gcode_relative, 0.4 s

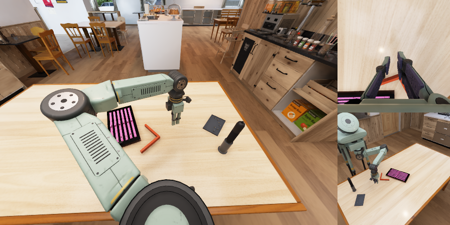R 657 -50 85, -2 1 -100, -94 -34 1, 18. Base. Head -2 45. Camera 237 -3 571, 71 -2 -71, -4 -100 0

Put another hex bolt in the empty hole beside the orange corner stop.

G91 G1 X12.4 Y-82.5 Z-4.8 A-0.3 B-0.2 C-28.2 S18.2
